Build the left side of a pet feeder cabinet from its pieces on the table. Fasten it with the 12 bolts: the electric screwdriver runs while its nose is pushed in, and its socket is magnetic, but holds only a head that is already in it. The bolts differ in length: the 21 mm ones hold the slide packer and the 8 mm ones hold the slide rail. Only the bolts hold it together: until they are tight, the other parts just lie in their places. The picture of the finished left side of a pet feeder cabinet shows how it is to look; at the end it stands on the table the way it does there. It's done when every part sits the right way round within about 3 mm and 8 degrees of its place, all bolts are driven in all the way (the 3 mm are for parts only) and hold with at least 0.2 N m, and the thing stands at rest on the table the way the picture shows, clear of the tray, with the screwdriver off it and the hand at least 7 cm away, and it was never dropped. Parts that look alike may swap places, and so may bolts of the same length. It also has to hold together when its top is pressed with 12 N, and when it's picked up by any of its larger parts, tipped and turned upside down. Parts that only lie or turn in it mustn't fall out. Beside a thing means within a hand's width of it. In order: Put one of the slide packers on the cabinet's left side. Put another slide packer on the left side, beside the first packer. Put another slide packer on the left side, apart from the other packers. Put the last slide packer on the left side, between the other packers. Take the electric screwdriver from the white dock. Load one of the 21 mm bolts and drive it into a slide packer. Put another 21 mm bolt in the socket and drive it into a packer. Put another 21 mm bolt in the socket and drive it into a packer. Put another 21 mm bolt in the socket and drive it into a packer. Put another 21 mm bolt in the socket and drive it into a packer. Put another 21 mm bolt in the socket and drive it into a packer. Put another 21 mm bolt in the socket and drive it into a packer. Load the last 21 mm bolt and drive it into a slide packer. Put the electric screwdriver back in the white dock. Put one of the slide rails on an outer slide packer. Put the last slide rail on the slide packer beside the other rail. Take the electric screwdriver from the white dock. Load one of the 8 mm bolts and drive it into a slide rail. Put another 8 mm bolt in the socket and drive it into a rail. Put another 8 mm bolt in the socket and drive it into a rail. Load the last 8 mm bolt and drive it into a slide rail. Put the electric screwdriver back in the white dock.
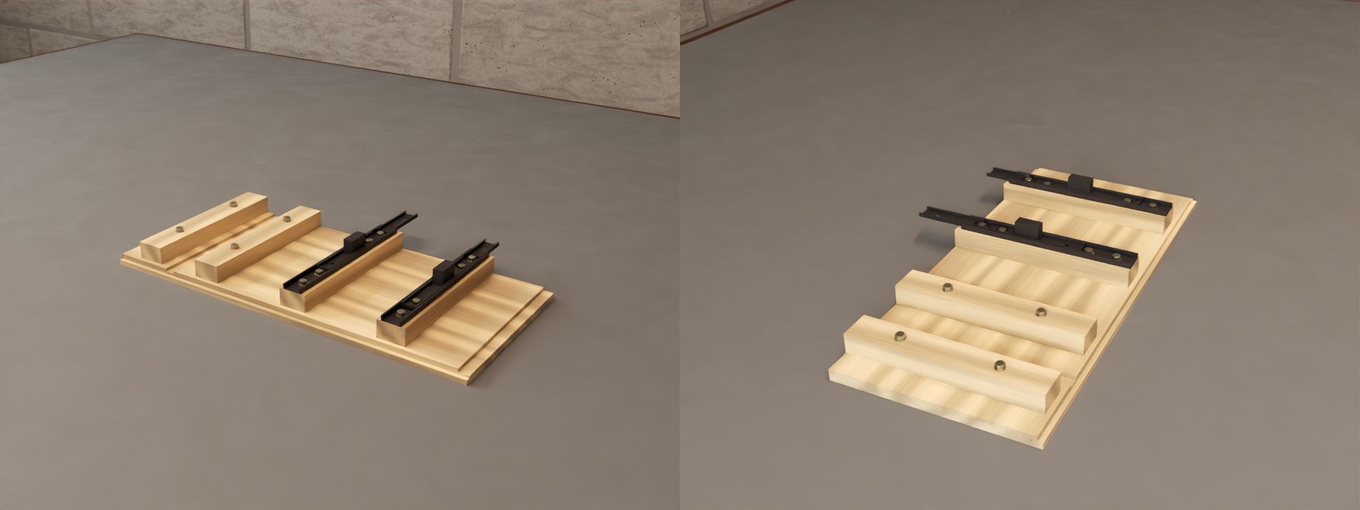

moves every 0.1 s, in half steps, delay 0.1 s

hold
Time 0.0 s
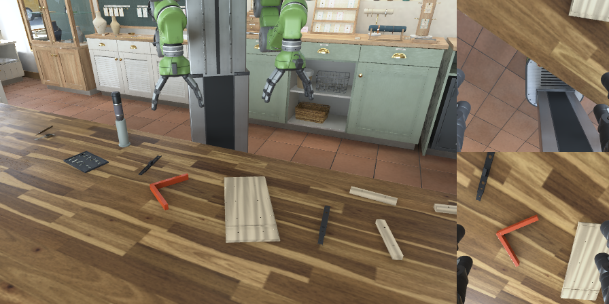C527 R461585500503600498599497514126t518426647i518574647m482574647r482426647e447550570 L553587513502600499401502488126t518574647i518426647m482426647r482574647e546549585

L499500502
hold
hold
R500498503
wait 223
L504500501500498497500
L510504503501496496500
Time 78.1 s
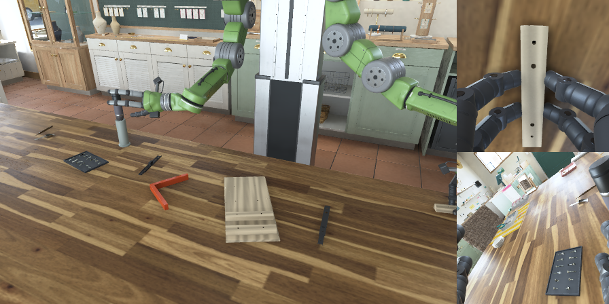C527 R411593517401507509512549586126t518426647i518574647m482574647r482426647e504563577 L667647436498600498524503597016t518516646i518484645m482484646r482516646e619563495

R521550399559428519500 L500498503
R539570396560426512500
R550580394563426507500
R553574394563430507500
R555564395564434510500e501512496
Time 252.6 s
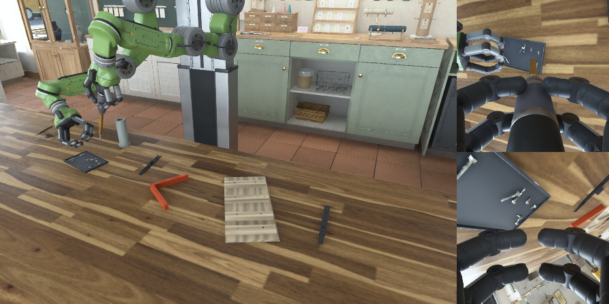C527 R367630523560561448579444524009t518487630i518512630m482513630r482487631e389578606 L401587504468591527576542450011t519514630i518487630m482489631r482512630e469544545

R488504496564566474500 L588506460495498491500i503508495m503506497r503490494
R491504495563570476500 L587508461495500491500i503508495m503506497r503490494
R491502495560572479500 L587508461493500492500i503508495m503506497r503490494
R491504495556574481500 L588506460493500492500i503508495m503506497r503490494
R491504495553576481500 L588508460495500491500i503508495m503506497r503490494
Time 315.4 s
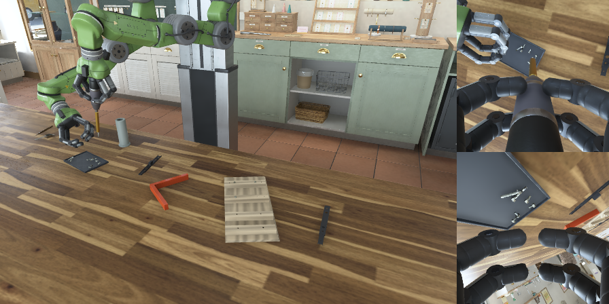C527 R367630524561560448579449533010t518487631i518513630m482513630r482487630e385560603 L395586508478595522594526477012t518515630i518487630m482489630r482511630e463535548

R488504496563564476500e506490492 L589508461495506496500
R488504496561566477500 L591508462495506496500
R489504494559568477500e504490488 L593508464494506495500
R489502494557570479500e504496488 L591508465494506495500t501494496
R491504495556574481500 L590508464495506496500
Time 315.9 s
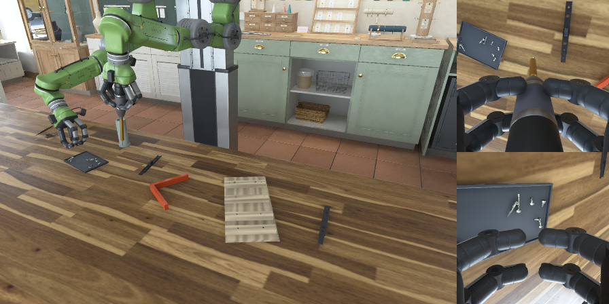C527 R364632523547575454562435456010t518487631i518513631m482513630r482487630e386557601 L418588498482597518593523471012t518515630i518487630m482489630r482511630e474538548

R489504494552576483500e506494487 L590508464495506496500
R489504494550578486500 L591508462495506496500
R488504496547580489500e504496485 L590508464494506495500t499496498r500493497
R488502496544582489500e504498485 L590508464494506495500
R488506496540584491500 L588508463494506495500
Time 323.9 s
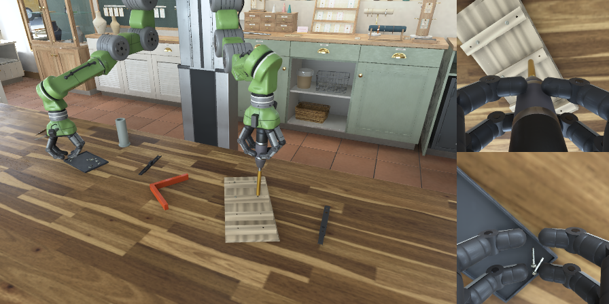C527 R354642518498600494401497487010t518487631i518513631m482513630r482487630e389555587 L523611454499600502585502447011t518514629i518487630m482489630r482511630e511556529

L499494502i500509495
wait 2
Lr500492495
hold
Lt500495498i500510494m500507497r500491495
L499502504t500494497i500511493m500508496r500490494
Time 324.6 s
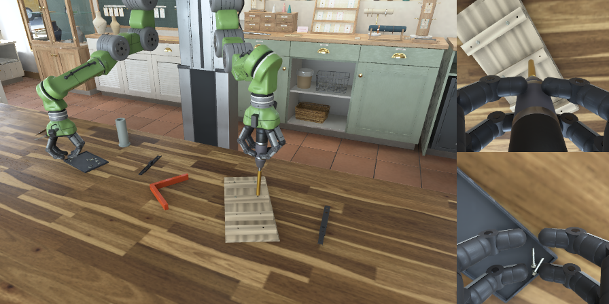C527 R354642518498600494401497487010t518487631i518513631m482513630r482487630e389555587 L523610454499600502585502447011t518514630i518487630m482489630r482511630e511555529

L499508504
L499514504499500502500r500489493
L499514504
L499512504500500503500i500512493
L498510503500500503500
L498512503500500503500
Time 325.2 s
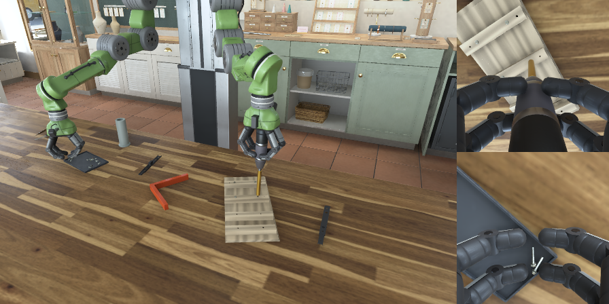C527 R354642518498600494401497487010t518487631i518513631m482513630r482487630e389555587 L523611454498600501585502447011t518514629i518487630m482489630r482511630e511556529

L499514504500500503500
hold
L499514504500500503500
L499514504
L499514504
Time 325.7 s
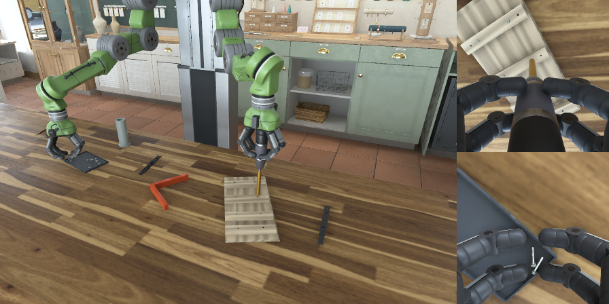C527 R354642518498600494401497487010t518487631i518513631m482513630r482487630e389555587 L523612454497600501585503447011t519514629i518487629m482489630r482511630e511556529

hold
L499516504
L499514504
hold
hold
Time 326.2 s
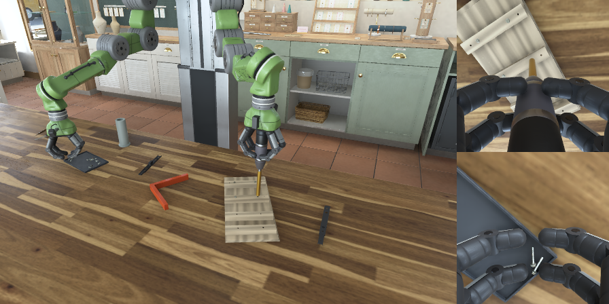C527 R354642518498600494401497487010t518487631i518513631m482513630r482487630e389555587 L523612454497600501585503447011t519514629i518487629m482489630r482511630e511556529

hold
hold
hold
Le499484502
R500502503496500505500e507512511
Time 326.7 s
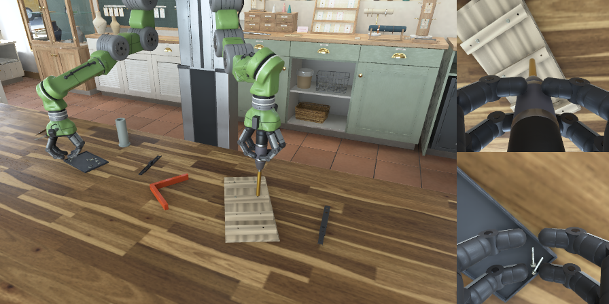C527 R354642518498600494401497487010t518487631i518513631m482513630r482487630e389555587 L523612454496600501585503447011t519514629i518487629m482489630r482511630e511557529

R500508503490500510500e518534529 L499514504
R504520511489500511500 Le499506502
R502516507486500512500e523532536 L498514506i500510496m500510495r500490495
R502520504490498510500 Li500510495r500490494
R503520502 L499514504
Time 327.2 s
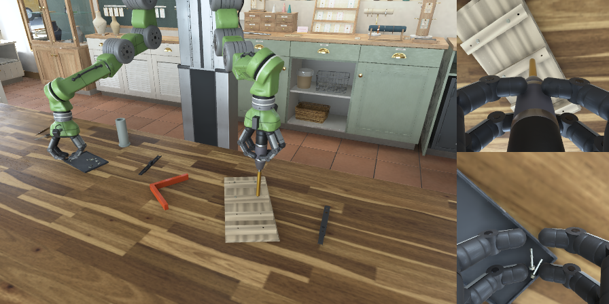C527 R354645519490598485401489488010t518487631i518513631m482513630r482487630e394562594 L523612454496600500585503447011t519514629i518487629m482489630r482511630e511555530

R500510497498500503500 L499516502
R502510501
R502506501
hold
Rm500501502
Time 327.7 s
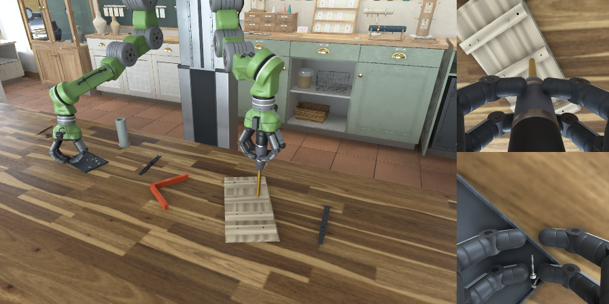C527 R354647519488598484402486488010t518487631i518513631m482512629r482487630e394563595 L523613454496600501585503447011t519514629i518487629m482489630r482511630e511555529

Rt500501500i500499500m500502502
Rt500502499i500499499m500501501r500501500
Rt500504498i500495497m500497499r500504498
Rt500504498i500494497m500495499r500506498
Rm500496499r500505498
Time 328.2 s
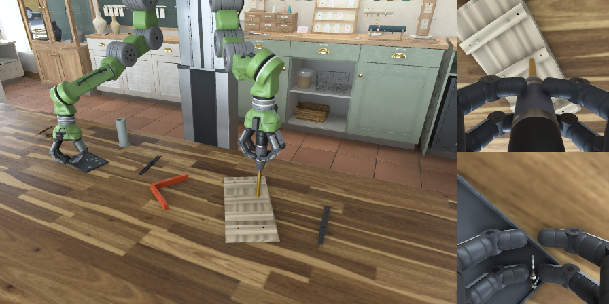C527 R354648519488598484402486488004t518490629i518510629m482510628r482490629e394563595 L523613454496600501585503447011t519514629i518487629m482489630r482511630e511555529

Rt500502499
Rt500502499i500497499m500498500r500502499 L498514506
Rt500502500
Rt500502500m500498500r500503499 L499514504
Rt500502500i500498500m500497500
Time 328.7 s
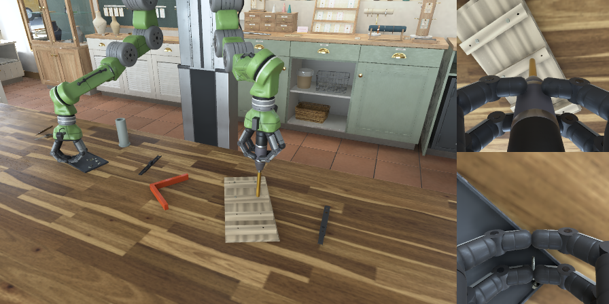C527 R354648519488598484402486488000t518493629i518506628m482507628r482493628e394563595 L523613454496600501585503447011t519514629i518487629m482489630r482511630e511555530

Ri500497499 L499514504
Rt500502499i500497499r500504499
L499514504
hold
L499514504
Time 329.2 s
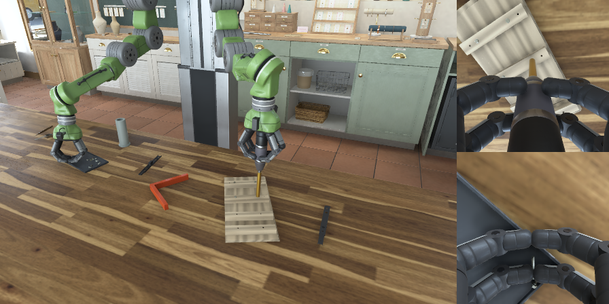C527 R354648519488598484402486488000t518493629i518506628m482507628r482493629e394563595 L523613454496600501585503447011t519514629i518487629m482489630r482511630e511555530

hold
hold
L499514504
hold
hold
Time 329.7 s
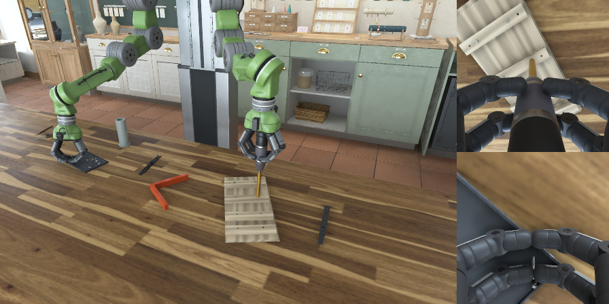C527 R354648519488598484402486488000t518493629i518506628m482507628r482493629e394563595 L523613454496600501585503447011t519514629i518487629m482489630r482511630e511555530

L499514504
hold
L498516503
hold
hold
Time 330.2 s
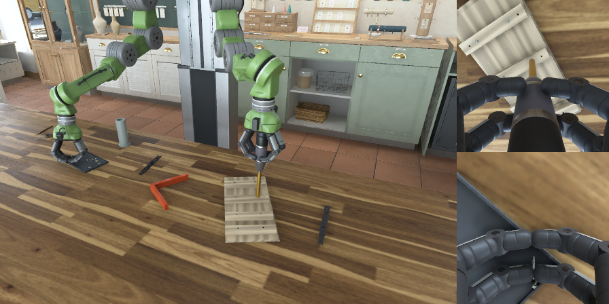C527 R354648519488598484402486488000t518493629i518506628m482507628r482493629e394563595 L523613454496600501585503448011t519513629i518487629m482490629r482512630e511555529

hold
Lt500496499i500509496m500507496r500491496
Lt500497499i500507497m500505497r500493497
Lt500498500i500505498m500503498r500495498
Lt500499501i500504499m500502499r500496499
Lt500500501i500503500m500501500r500497499
Lr500498500
Lt500501501i500502500
Lm500500501r500499500
hold
Lt500501502i500501501
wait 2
Lt500498499i500505499m500503499r500495498
Lt500495498i500509497m500507497r500491496
L499516504t500494497i500511496m500509496r500489495
hold
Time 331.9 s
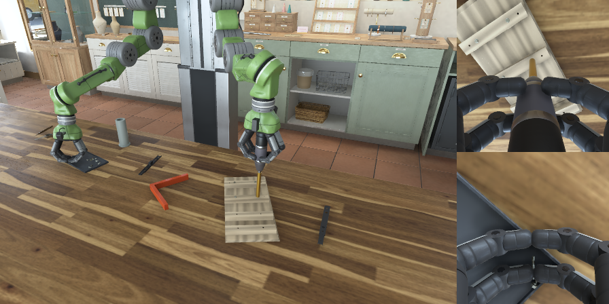C527 R354648519488598484402486488000t518493629i518506628m482507628r482493629e394563595 L523614454496600501585503447011t519514629i518487629m482490629r482512629e511556529

hold
hold
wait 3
Le500490503
Re498500499
hold
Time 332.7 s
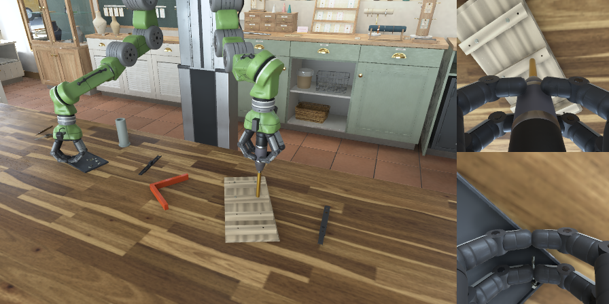C527 R354648519488598484402486488000t518493629i518506628m482507628r482493629e394562594 L523614454496600501585504447011t519514629i518487629m482490629r482512629e511555529

Rt500503499i500497499m500496499
L499518504
hold
L499516504
R502502501 L499514504
R502498501 L499508504
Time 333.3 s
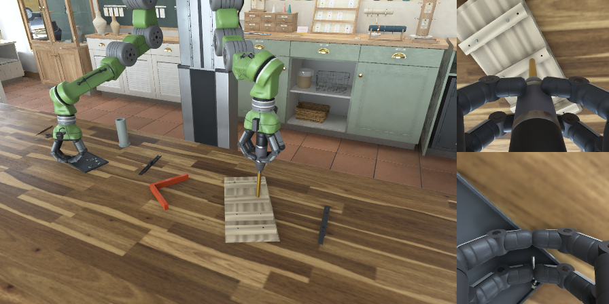C527 R354647519488598484402486488000t518494629i518506629m482507629r482493629e394563594 L523614454496600500585503447011t519514629i518487629m482491629r482512629e511554529

R502494501 L503504505499500504500
R500488500 L514502508497500510500
R500480500 L524502511495500519500
R502474501 L532506515493500525500
R502472504 L536510516492500529500
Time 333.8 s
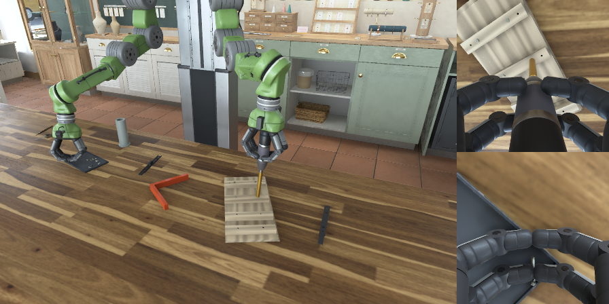C527 R354645519488598484402486488000t518494629i518506629m482507629r482493629e395562595 L526613454487599498584510447011t519514630i518487629m482491629r482512630e516554532

R500470500 L537512514492500529500
R500476500 L536514513492500529500
R500486500 L533516513492500529500
R499494502 L531516512492500529500
L527516511492500527500
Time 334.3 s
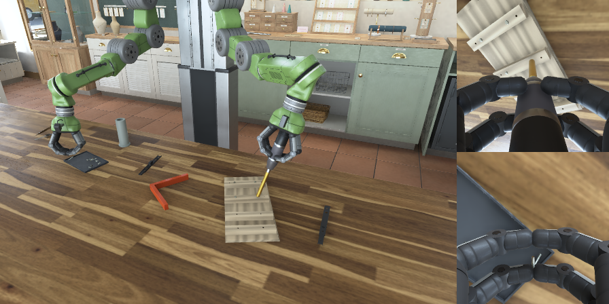C527 R354639519488598484402486488000t518494629i518506629m482507629r482493629e395560596 L534615457462592491580527446011t519514630i518487629m482491629r482512629e526554533

R499498502 L520510511494500521500
L511502509
L506492505
L503482505
L505472504
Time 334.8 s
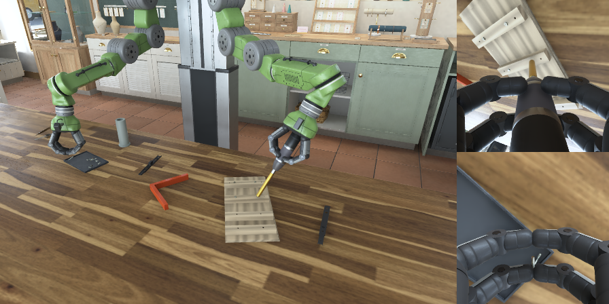C527 R354639519488598484402486488000t518494629i518506629m482507629r482493629e395560596 L538615458452587489576535445010t519514630i518488630m482491629r482512630e530554534

L503468505m500508495
L502472504
L500482503
hold
hold
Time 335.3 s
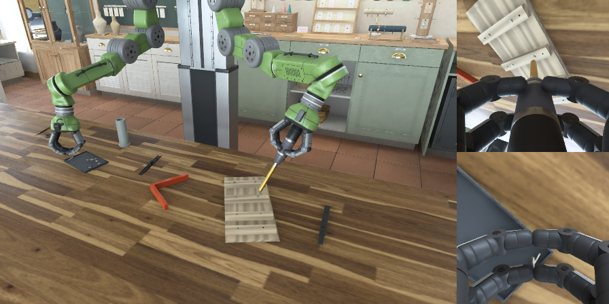C527 R354639519488598484402486488000t518494629i518506629m482507629r482493629e395560596 L538610459452587488576535445010t519514630i518488630m482491629r482512630e530552534

hold
hold
hold
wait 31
L498496503
R503498502498494499500 L491494505
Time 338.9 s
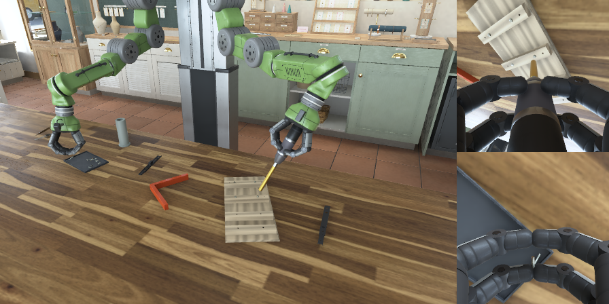C527 R354639519488598484402486488000t518494629i518506629m482507629r482493629e395560596 L538610458452587488576535445010t519514630i518488630m482491629r482512630e530552534

R505496504498486499500 L484492508
R509494505498474499500 L469490514503500500500
R513492506497462498500 L455490518506500499500
R518492506494448498500 L439488523506498499500
R519488508493438499500 L426486529508498499500
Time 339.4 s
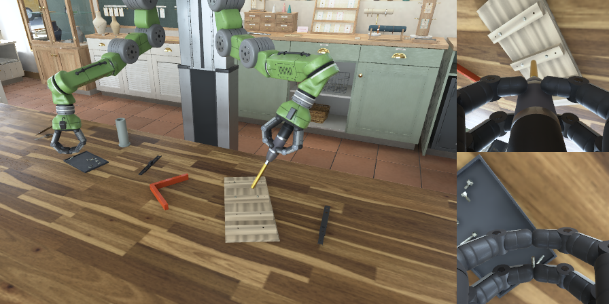C527 R358638519495598479408487462000t518494629i518506629m482507629r482493629e396561598 L529609461452587490577536446010t519514630i518488630m482491629r482512630e525553538

R524486511489428501500 L414484534508498499500
R526482513486420502500 L406480535510498497500
R526484515482416504500 L401482539511498499500i500510494
R522484517478416505500 L400480536511498499500
R521488519475418506500 L400482536511498499500
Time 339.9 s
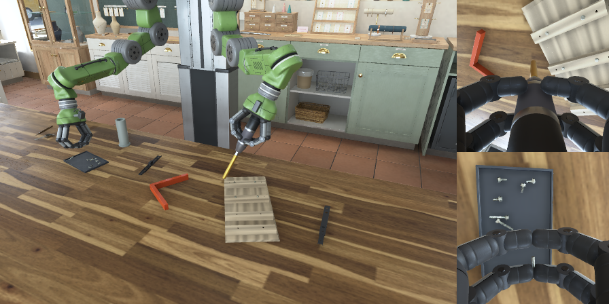C527 R364634522510594468454475415000t518494629i518506629m482507629r482493629e397563605 L506605470455589496579538451010t519514630i518488630m482491629r482512630e512554547

R518486519474418507500 L399482535511500499500e461504523
R515488520471420510500 L397484536511500499500e464514520
R512488520467420512500e500514516 L399482535511498499500e466516517
R512488517464422513500 L399480535511498499500e469512514
R510490516462424513500 L399482535511498499500
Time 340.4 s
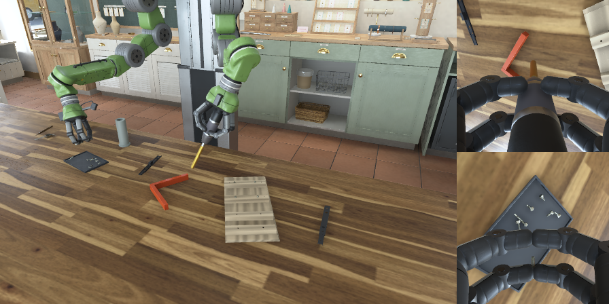C527 R368631526527587458516453413000t518494629i518506629m482507629r482493629e398567609 L482602478457590503580540456010t519514630i518488630m482491629r482512630e505556552

R509496517459426516500e494514508 L399486535511498499500e471508508
R504494514455426518500 L399482535511498499500
R504496511454428520500 L397482536511498499500e470500502
R502494507451432520500e487516497 L399480535511498499500
R503498505450434522500 L399482535511498499500e468504492
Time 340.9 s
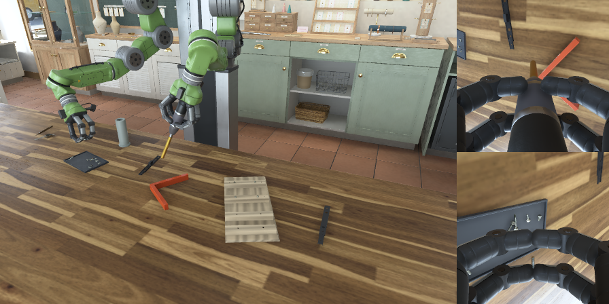C527 R369630529545574450567435464000t518494629i518506629m482507629r482493629e397570611 L456598487459591510582542461010t519514630i518488630m482491629r482512630e497557555

R502496501447436522500e484512495 L399482535510498500500
R503500500445438525500 L399486537511498499500
R501492496442440525500 L397480536510498497500
R504498495442446525500 L402486537510498497500
R503496492439450526500e480510489 L400484536508496499500
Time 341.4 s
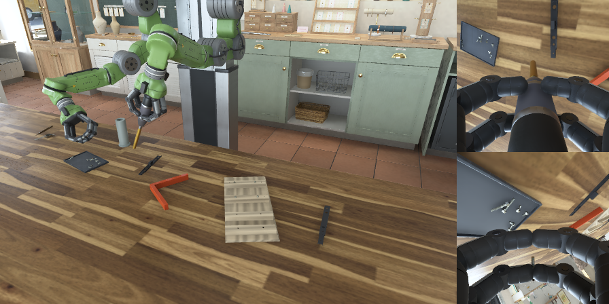C527 R370629528560560447580452536000t518494629i518506629m482507629r482493629e393575610 L430595496461590518584543467010t519514630i518488630m482491629r482512630e488555553

R505496491445456525500 L403484536510496497500
R505494491451464523500 L403484536510498497500
R505494494461472517500 L403484536510498497500
R504494495469478514500 L404486534510498497500
R502496497478486508500 L408486532508496499500
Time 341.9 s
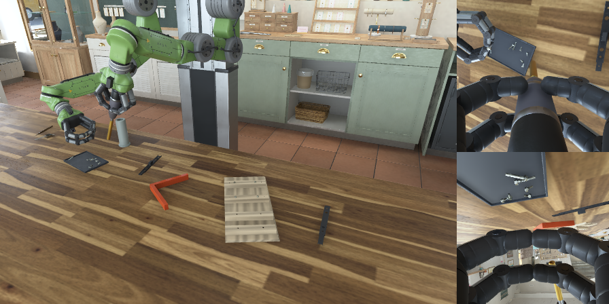C527 R371627525568548445567491574000t518494629i518506629m482507629r482493629e390577608 L404591505464590525586542473010t519514630i518488630m482491629r482511630e476550550

R504496498488494506500 L419486528507496501500
R504498501496498502500 L435488525506498499500
L447488519506498499500
L464490513
R502498501 L477492507
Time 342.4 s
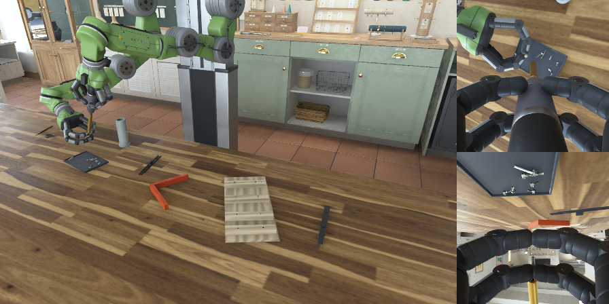C527 R371627524569546444563499578000t518494629i518506629m482507629r482493629e389578608 L385589512465589530588542477010t519514630i518488630m482491629r482511630e464545546

L489494504500500500500
hold
hold
hold
hold
hold
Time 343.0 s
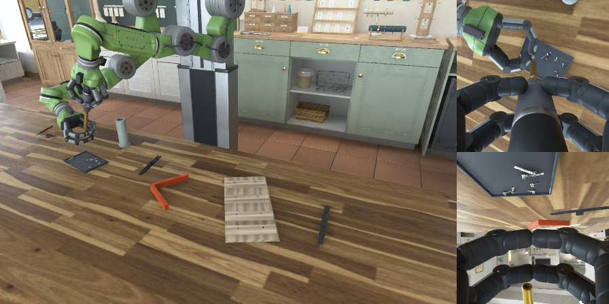C527 R371627524569546444563498578000t518494629i518506629m482507629r482493629e389578608 L383588513465589531588542478010t519514630i518488630m482492629r482511630e461543546

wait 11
L504498501502498501500m500507496
L511500499506490502500t499495497i500509495r500491496e508512496
L515502497512484504500i500508495m500506497
L519504495515482504500t499496497m500505497r500492496
L518502496515482504500
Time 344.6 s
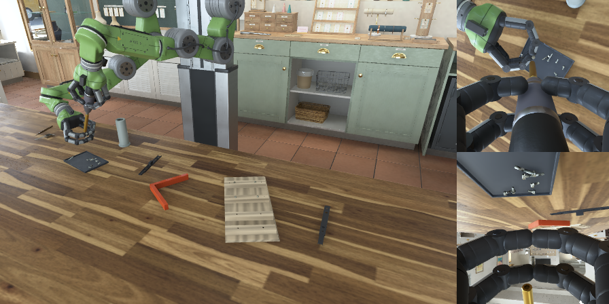C527 R371627524569546444563499578000t518494629i518506629m482507629r482493629e389579608 L385589512460586533588545489010t519514631i518488630m482491629r482511630e464546546

L513502500i500507496
L507500501503496500500
Lr500493496
L502496501
Lm500505497
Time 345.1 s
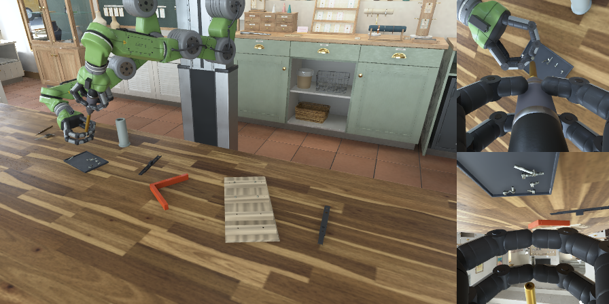C527 R371627524569546444563498578000t518494629i518506629m482507629r482493629e389579608 L386590511458584535589546495011t519514631i518488630m482491629r482511630e465546546

hold
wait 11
R502496497
R503492492
R506490489
R506490489
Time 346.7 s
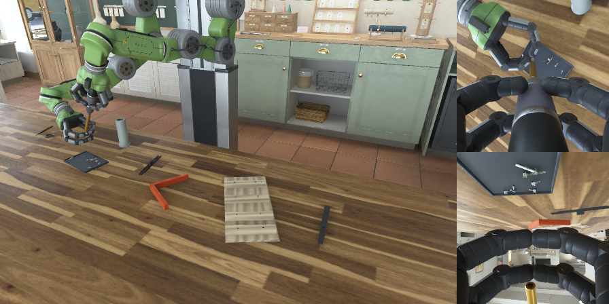C527 R371626523569546445563498578000t518494629i518506629m482507629r482493629e389579607 L386590511458584535589546495011t519514631i518488630m482491629r482511630e465546545

R505488494
R505488497
R507490498
R506492499
R504492501
